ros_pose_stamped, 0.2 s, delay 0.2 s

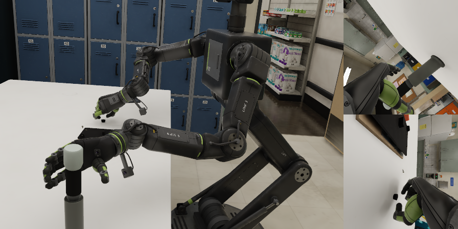R 530 -131 17, 32 -60 -74, 88 47 0, 15, tips 17 26 106, 17 68 108, 7 43 74, -10 40 66, -22 39 60. L 594 611 134, 17 98 -4, -98 17 11, 96, tips 15 13 123, 21 -105 124, 4 -106 125, -13 -107 122, -28 -105 102. Base. Camera 553 1269 507, -22 -92 -31, -98 21 7
right_pose: {position: {x: 0.5305, y: -0.1314, z: 0.0168}, orientation: {x: 0.478, y: 0.800, z: -0.187, w: 0.312}}
right_gripper: {position: 0.0145}
right_thumb: {thumb_x: 0.0174, thumb_y: 0.0260, thumb_z: 0.1064}
right_index: {index_x: 0.0171, index_y: 0.0678, index_z: 0.1075}
right_middle: {middle_x: 0.0066, middle_y: 0.0431, middle_z: 0.0741}
right_ring: {ring_x: -0.0103, ring_y: 0.0402, ring_z: 0.0657}
right_little: {little_x: -0.0216, little_y: 0.0388, little_z: 0.0599}
left_pose: {position: {x: 0.5941, y: 0.6110, z: 0.1344}, orientation: {x: -0.434, y: 0.577, z: 0.474, w: 0.503}}
left_gripper: {position: 0.0960}
left_thumb: {thumb_x: 0.0148, thumb_y: 0.0126, thumb_z: 0.1226}
left_index: {index_x: 0.0211, index_y: -0.1054, index_z: 0.1243}
left_middle: {middle_x: 0.0044, middle_y: -0.1059, middle_z: 0.1250}
left_ring: {ring_x: -0.0126, ring_y: -0.1066, ring_z: 0.1216}
left_little: {little_x: -0.0277, little_y: -0.1048, little_z: 0.1018}
base: {forward: 0.0000, left: 0.0000, turn_left: 0.000}

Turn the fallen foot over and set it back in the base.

right_pose: {position: {x: 0.5308, y: -0.1307, z: 0.0027}, orientation: {x: 0.459, y: 0.802, z: -0.191, w: 0.330}}
right_gripper: {position: 0.0120}
right_thumb: {thumb_x: 0.0174, thumb_y: 0.0285, thumb_z: 0.1059}
right_index: {index_x: 0.0171, index_y: 0.0663, index_z: 0.1070}
right_middle: {middle_x: 0.0066, middle_y: 0.0431, middle_z: 0.0743}
right_ring: {ring_x: -0.0103, ring_y: 0.0402, ring_z: 0.0654}
right_little: {little_x: -0.0215, little_y: 0.0388, little_z: 0.0600}
left_pose: {position: {x: 0.5941, y: 0.6110, z: 0.1349}, orientation: {x: -0.433, y: 0.577, z: 0.475, w: 0.504}}
left_thumb: {thumb_x: 0.0147, thumb_y: 0.0130, thumb_z: 0.1226}
left_index: {index_x: 0.0211, index_y: -0.1057, index_z: 0.1240}
left_middle: {middle_x: 0.0044, middle_y: -0.1053, middle_z: 0.1248}
left_ring: {ring_x: -0.0126, ring_y: -0.1065, ring_z: 0.1218}
left_little: {little_x: -0.0276, little_y: -0.1049, little_z: 0.1017}
base: {forward: -0.0001, left: 0.0001, turn_left: 0.000}
